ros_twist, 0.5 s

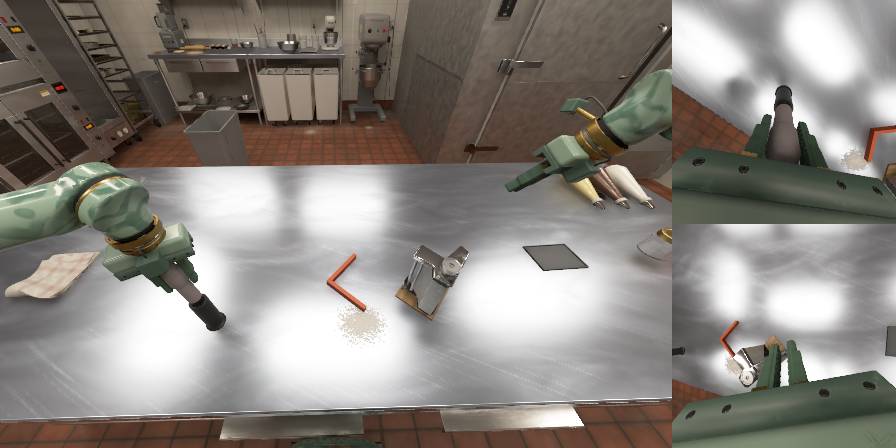R 564 -388 309, 34 32 -88, 34 -92 -21, 10. L 402 311 191, -1 -1 -100, 50 -87 0, 35. Base. Head 0 44. Camera 160 0 587, 72 0 -70, 0 -100 0

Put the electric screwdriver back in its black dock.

right_twist: {linear: {x: 0.000, y: 0.000, z: 0.000}, angular: {x: 0.00, y: 0.00, z: 0.00}}
right_gripper: {position: 0.010}
left_twist: {linear: {x: -0.002, y: 0.001, z: -0.007}, angular: {x: 0.00, y: 0.00, z: 0.00}}
left_gripper: {position: 0.025}
cmd_vel: {linear: {x: 0.000, y: 0.000}, angular: {z: 0.000}}
head: {pan: 0.00, tilt: 0.00}
